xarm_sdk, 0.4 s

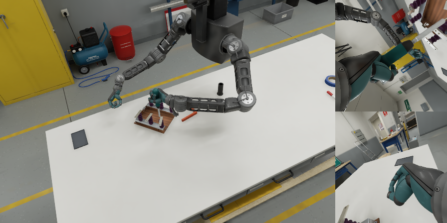R 705 -186 113, 9 85 -52, 99 -14 -5, 0, tips 18 39 106, 19 50 107, 7 44 70, -10 40 62. L 598 79 330, 85 -53 -4, 53 85 3, 0, tips 36 -63 103, 20 -36 69, 6 -35 69, -9 -33 63. Base. Camera 1079 1095 1340, -36 -60 -71, -81 59 -8
right.set_servo_cartesian([705.0, -185.9, 112.9, -174.3, -58.4, 77.2])
right.set_gripper_position(0)
right.move_thumb(17.6, 39.1, 105.9)
right.move_index(19.4, 50.2, 107.4)
right.move_middle(6.7, 43.6, 69.6)
right.move_ring(-9.7, 40.4, 62.4)
left.set_servo_cartesian([598.4, 78.8, 330.3, 138.7, 87.1, 106.6])
left.set_gripper_position(0)
left.move_thumb(35.7, -63.3, 103.1)
left.move_index(19.7, -36.3, 69.2)
left.move_middle(5.7, -35.2, 68.6)
left.move_ring(-9.4, -32.6, 62.5)
base.move(0.0, 0.0, 0.0)

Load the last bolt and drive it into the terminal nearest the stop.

right.set_servo_cartesian([705.6, -185.9, 113.4, -174.4, -58.4, 77.2])
right.move_thumb(17.4, 39.8, 105.7)
right.move_index(19.4, 49.2, 106.7)
right.move_middle(6.7, 43.7, 69.9)
right.move_ring(-9.7, 40.4, 62.5)
left.set_servo_cartesian([598.5, 79.4, 318.4, 140.1, 86.7, 108.0])
left.move_thumb(34.6, -65.4, 102.0)
left.move_index(20.7, -44.3, 57.2)
left.move_middle(5.2, -46.2, 59.6)
left.move_ring(-9.4, -40.6, 53.6)
